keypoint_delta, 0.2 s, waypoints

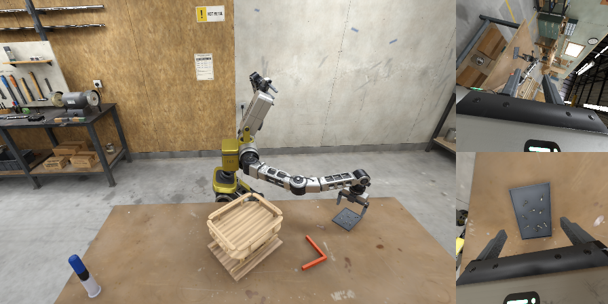R 612 865 836, 0 100 1, 67 1 -74, 110. L 302 430 1483, 59 43 -69, 28 -90 -33, 44. Base. Camera 944, -2 51 86, 100 4 0

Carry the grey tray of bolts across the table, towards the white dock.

R501521501507502502493498491 L500500500 B500500500
